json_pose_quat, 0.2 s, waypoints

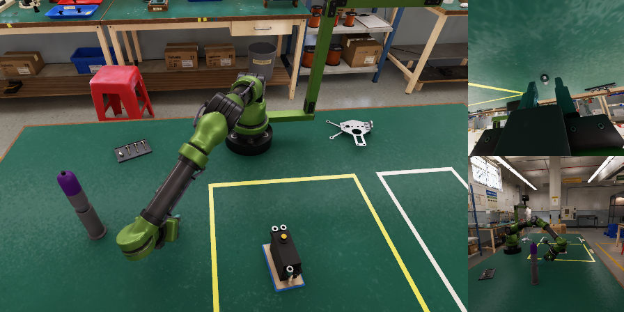R 339 -256 27, -69 14 -71, -20 -98 0, 31. Camera 801 -128 683, -73 7 -68, 9 100 0
{"arm": {"position": [0.339, -0.256, 0.027], "rotation": [0.037, -0.919, 0.094, 0.380], "gripper": 0.031}}

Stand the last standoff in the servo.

{"arm": {"position": [0.335, -0.255, 0.025], "rotation": [0.037, -0.920, 0.094, 0.380], "gripper": 0.026}}
